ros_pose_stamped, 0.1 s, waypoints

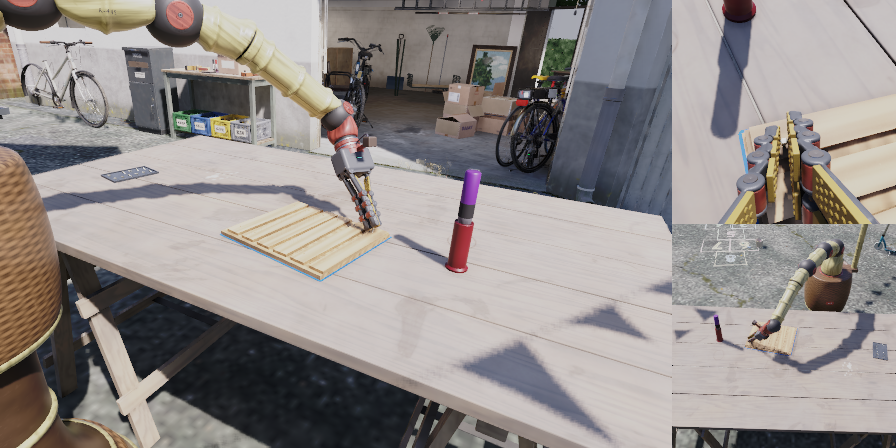R 628 -581 48, -32 -55 -77, -91 41 9, 6. Base. Camera -214 -897 437, 82 40 -41, 45 -89 4
pose: {position: {x: 0.6285, y: -0.5812, z: 0.0483}, orientation: {x: 0.524, y: -0.782, z: 0.145, w: 0.305}}
gripper: {position: 0.0061}
base: {forward: 0.0000, left: 0.0000, turn_left: 0.000}

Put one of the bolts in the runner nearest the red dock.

pose: {position: {x: 0.6284, y: -0.5823, z: 0.0512}, orientation: {x: 0.523, y: -0.783, z: 0.145, w: 0.304}}
gripper: {position: 0.0021}
base: {forward: 0.0000, left: 0.0006, turn_left: 0.000}
